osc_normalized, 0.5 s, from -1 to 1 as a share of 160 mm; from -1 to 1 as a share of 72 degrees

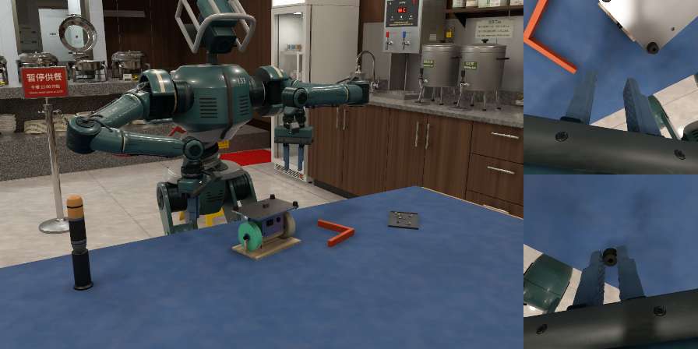R 275 -186 79, 0 0 -100, 71 -71 0, 15. L 389 96 220, 0 0 -100, -71 -70 0, 30. Base. Camera 1632 -723 590, -84 48 -26, 50 87 -1

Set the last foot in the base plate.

[0.421, 0.185, 0.410, 0.000, 0.000, 0.000, 0.78, 0.210, 0.499, -0.037, 0.000, 0.000, 0.000, 0.46, 0.000, 0.000, 0.000]
